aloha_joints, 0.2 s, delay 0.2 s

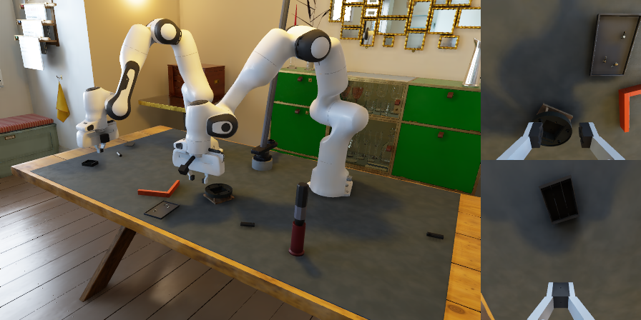R joints -30 15 0 141 0 25 -122, 476 -598 96, -1 1 -100, -100 -4 1, 0. L joints 22 22 16 126 -10 33 53, 501 13 119, 1 -1 -100, 13 -99 2, 42. Camera 1394 772 633, -79 -51 -35, -55 83 3
[0.388, 0.379, 0.271, 2.190, -0.182, 0.578, 0.924, 0.53, -0.526, 0.254, 0.005, 2.463, 0.004, 0.430, -2.132, 0.00]

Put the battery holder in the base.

[0.364, 0.292, 0.287, 2.301, -0.152, 0.563, 0.899, 0.53, -0.642, 0.372, 0.029, 2.411, -0.027, 0.362, -2.469, 0.00]
